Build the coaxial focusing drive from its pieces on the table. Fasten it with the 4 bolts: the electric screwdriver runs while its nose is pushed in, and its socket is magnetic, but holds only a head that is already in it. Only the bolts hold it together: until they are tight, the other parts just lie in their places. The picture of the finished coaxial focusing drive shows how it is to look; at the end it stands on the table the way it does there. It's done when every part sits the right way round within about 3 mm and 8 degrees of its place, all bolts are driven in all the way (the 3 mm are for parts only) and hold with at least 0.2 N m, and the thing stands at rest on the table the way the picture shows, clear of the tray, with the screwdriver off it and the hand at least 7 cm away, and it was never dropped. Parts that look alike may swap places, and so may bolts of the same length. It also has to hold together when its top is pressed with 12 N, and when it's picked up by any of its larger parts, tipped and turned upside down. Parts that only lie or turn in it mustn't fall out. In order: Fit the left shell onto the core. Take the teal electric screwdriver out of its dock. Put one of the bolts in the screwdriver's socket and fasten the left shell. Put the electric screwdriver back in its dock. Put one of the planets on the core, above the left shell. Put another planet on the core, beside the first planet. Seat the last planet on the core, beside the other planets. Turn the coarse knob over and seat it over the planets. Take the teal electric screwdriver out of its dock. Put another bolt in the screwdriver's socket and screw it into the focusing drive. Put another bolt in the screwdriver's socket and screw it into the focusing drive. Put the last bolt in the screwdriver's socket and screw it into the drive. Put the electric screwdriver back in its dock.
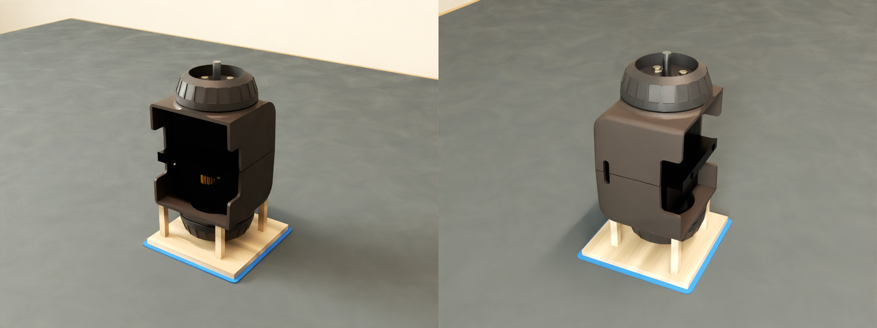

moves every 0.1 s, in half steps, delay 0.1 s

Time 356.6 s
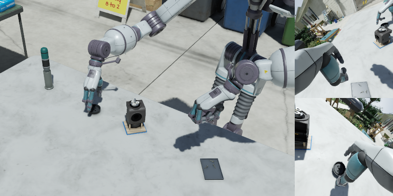C536 R449760594500600500465500406084t521495653i528622655m507577641e520710711 L565715508500600500594500534008t524462633i526422635m509445593e701631507

Rt500496499m502528501
Rm501514500
hold
hold
hold
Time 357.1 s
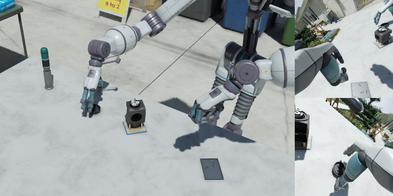C536 R449760594500600500465500406119t521486652i533624655m509631655e520710711 L565715508500600500594500534008t524462633i526422635m509445593e701631507

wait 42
Rt500508501i500500499m500496500
Rt500512501i500497499m500493500
Rt500513501i500495499m500490500
Rt500511500i501494498m500490500
Rt500511500i501493499m500489500
Rt500506500i500492500m500489500
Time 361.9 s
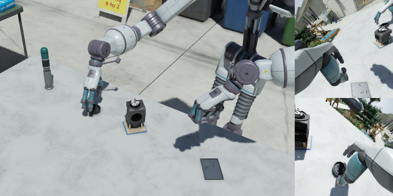C536 R449760594500600500465500406094t522503653i534616655m509618655e520710711 L565715508500600500594500534008t524462633i526422635m509445593e701631507

Rt500505500m500490500
Ri500495500m500495500
Rt500503500i500499500m500499500
Rt500510500i500496500m500497499
Rt500517499i500492500m500492499
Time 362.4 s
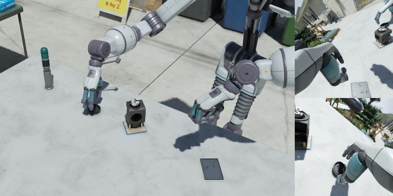C536 R449760594500600500465500406077t522510653i534609655m509608655e520710711 L565715508500600500594500534008t524462633i526422635m509445593e701631507

Rt500498500i500498500m500499500
hold
hold
hold
hold
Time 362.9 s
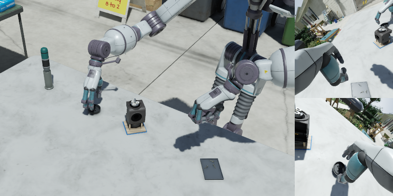C536 R449760594500600500465500406075t522510653i534606655m509606654e520710711 L565715508500600500594500534008t524462633i526422635m509445593e701631507

Rt500499500
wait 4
R500510500
R500522500
R501536497
R500542496
R499538498
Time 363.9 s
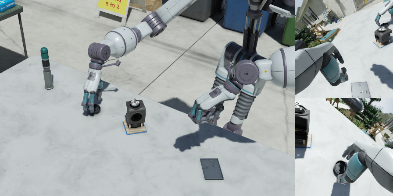C536 R449765594500600500465500406075t521510653i534606655m509606654e521711711 L565715508500600500594500534008t524462633i526422635m509445593e701631507

R500532500
R498520501
R500516500
R500508500
hold
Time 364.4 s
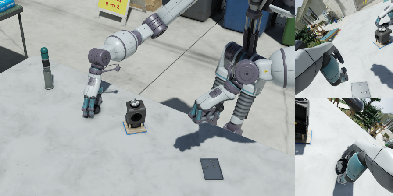C536 R449771593500600500465500406075t521510653i534606655m509606654e523713709 L565715508500600500594500534008t524462633i526422635m509445593e701631507

hold
Rt500503500i500497500m500497500
Rt500507500i500494500m500493500
Rt500510500i500491500m500490500
Rt500511500i500490500m500489500
Rt500510500i500489500m500490500
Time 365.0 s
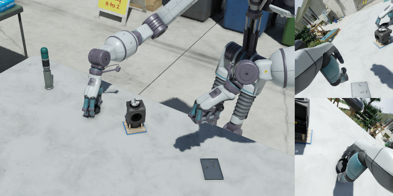C536 R449772593500600500465500406060t522517653i534598655m509598654e523713709 L565715508500600500594500534008t524462633i526422635m509445593e701631507

Rt500499500i500500499m500500499
Rt500504499i500501499m500499499
Rt500509499i499499500m500498499
Rt500510499i499497500m500496499
Rt500510499i499494500m500494499
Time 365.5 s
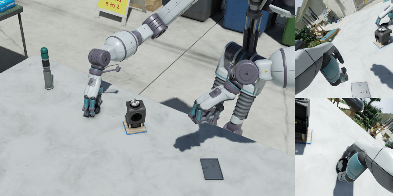C536 R449772593500600500465500406056t521519653i534596655m509597654e523713709 L565715508500600500594500534008t524462633i526422635m509445593e701631507

Rt501510499i500494499m500493499
hold
hold
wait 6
Lt500501501i500499502
Lt501507508i499490511m499499510
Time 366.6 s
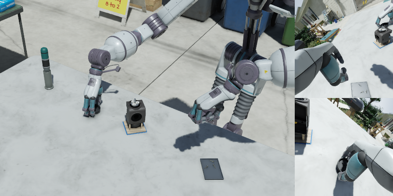C536 R449772593500600500465500406055t522520653i534595654m509596654e523713709 L565715508500600500594500534008t524462633i526422635m509445593e701631507

Lt500522518i500471519m498485538
Lt499541518i503458515m499459555
Lt500541510i505462505m501436545
Lt499526501i507480499m502443522
Lt498511498i505493499m502465504
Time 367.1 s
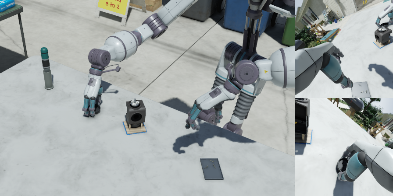C536 R449772593500600500465500406055t522520653i534595654m509596654e523713709 L565715508500600500594500534102t524506654i529373654m508394654e701631507

Lt498505499m501485500
hold
hold
hold
hold
hold
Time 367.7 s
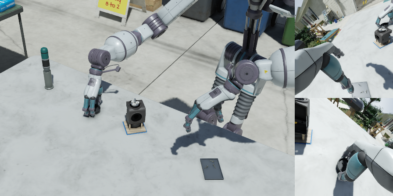C536 R449772593500600500465500406055t522520653i534595654m509596654e523713709 L565715508500600500594500534119t522514652i533372654m509370655e701631507

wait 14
Rt501511499
hold
hold
hold
hold
hold
hold
hold
hold
hold
hold
hold
hold
hold
Lt500497501i501500500
R500494500 L491490504506498499500t500491501i501503500m500503499
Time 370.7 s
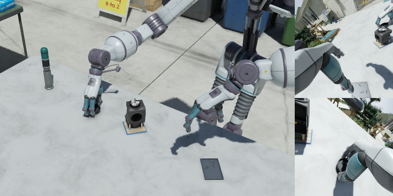C536 R449772593500600500465500406055t522520653i534595654m509596654e523713709 L565715508500600500594500534119t522514652i533372654m509370655e701631507

R501484502 L478472510513498500500t500489501i500507500m500507499e481486493
R498472501 L460450514522496501500t500488501i500508500m500509500
R497462504 L446436516529494500500t499489500i500507498m500510500
R496448500497500499500 L437424521534492502500t500495500i500507499m500511500
R501440497492500497500 L434424524536492501500t500496500i500503500m500511500
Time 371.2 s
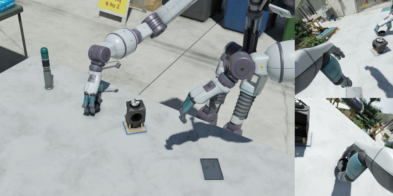C536 R449765594500600500465500406055t522520653i534595654m509595654e522712710 L557705512499599516593494536093t521497653i533384655m509382654e696628505

R511440495482498495500 L433436527536492501500t500497500i500504500m500505500
R514438493471498494500 L429450529538492502500t500498500i500501500m500499500e439494493
R517440494464498493500t500511499 L432468529538492502500t500492500i500505500m500502500
R521442493461500492500 L433482531538492502500t501483500i500508501m500507500
R524448495462498489500 L436498532538492502500t501479499i500511500m500511499
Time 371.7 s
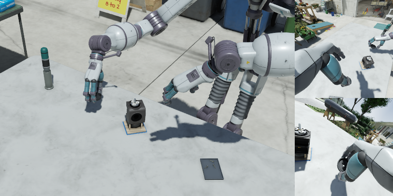C536 R452749591504598479466481408055t522520653i534595654m509595654e523712716 L539690520496588547590483539080t522490653i533390655m509390654e681626503

R523448493460498490500i499496500 L433502531539490504500t499506500i500499500m500499500
R521442493460498490500 L429500529539490504500t499514500e440530499
R523446493460498490500 L429508529538490502500
R523446492460498490500 L430512530538492502500
R521444488461498492500 L431508532539492504500
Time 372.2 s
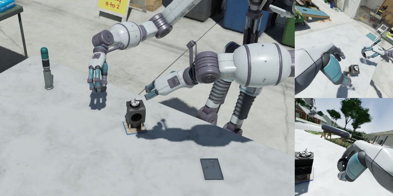C536 R458735588512585448465455418055t522520653i533595655m509596654e531718722 L522691529491567574588470538081t521492653i533392655m509391654e666633503

R523446487461498492500 L431508532541490503500
R521448488460498490500 L432512534540490501500e443548515
R522448490460498490500 L431510537538490502500
R519446489460498490500 L429508537538490502500
R523450492461498492500 L431510537538490502500
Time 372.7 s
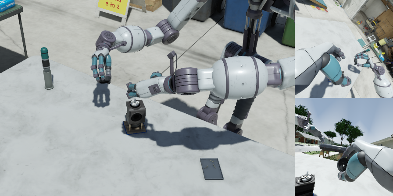C536 R463719585518562423462432437055t522520653i533595655m509596654e541725718 L504691539484538591586460532082t521493653i533391655m509391654e651646506

R524450491461498492500 L432510538540490501500e444560526
R526448490461498492500 L432506538539490504500
R527450487460498490500 L433508540539490504500
R526452486460498490500 L440508546531492501500e454568539
R525452482461498492500e541516446 L452506553520494500500
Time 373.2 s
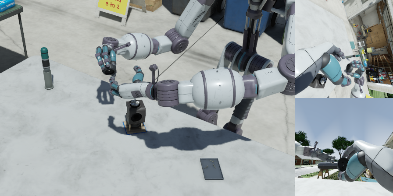C536 R470705582522531408457418462055t522520653i533595655m509596654e554733706 L486692549477506597584451523082t521493653i533391655m509391654e636662514

R523454483464498493500e524508467 L467502553
R518458487468498493500e515504480 L481500544503498501500
R515468491475498494500 L491498528
R510476493482498495500e514504474
R506484495488500497500
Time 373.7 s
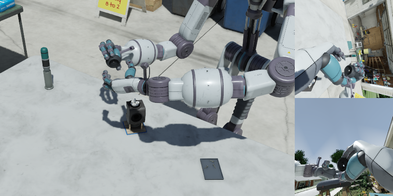C536 R475693578525504403453413484055t522520653i533595655m509596654e561735697 L480692559476500597584450521082t521493653i533391655m509391654e630668518

hold
hold
hold
R498500501
hold
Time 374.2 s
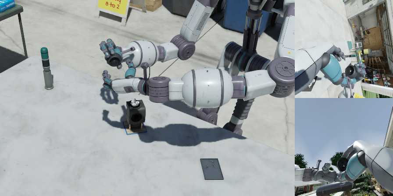C536 R475691578524500403452413488055t522520653i533595655m509596654e563736694 L480692559475500597584450521082t521493653i533391655m509391654e630668518

hold
hold
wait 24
Ri500495500
hold
hold
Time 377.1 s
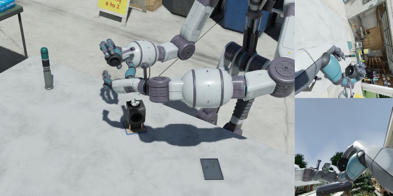C536 R475692578524500403452413488055t522520653i534595655m509596654e563736694 L480692559475500597584450521082t521493653i533391655m509391654e630668518

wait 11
Rt501511499
hold
hold
hold
hold
hold
hold
L499500503
L496500511
L495500522500498500500
L492500535
L490500540500496500500
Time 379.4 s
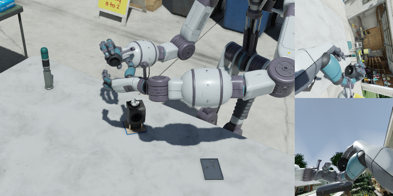C536 R475692578524500403452413488055t522520653i534595655m509596654e563736694 L479692561475500597584450522082t521493653i533391655m509391654e630668518

L486498542
L487498539500496500500
L489500534
L492502526
L495502518
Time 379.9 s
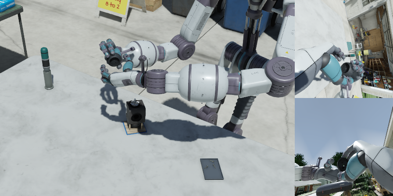C536 R475691578524500403452413488055t522520653i534595655m509596654e562736694 L477692571472500596583450524082t521493653i533391655m509391654e628668519

L497500512
L499500507
hold
hold
L500500500t500497500i500502500m500503500
Lt500493500i500505500m500507500
